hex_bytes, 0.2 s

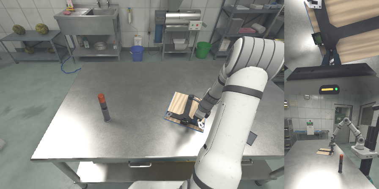R 323 693 506, -12 99 8, 57 0 82, 11. Base. Head 0 43. Camera 731, 0 69 73, 100 0 0

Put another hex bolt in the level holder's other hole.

8078027A6800800800E60800800800800800
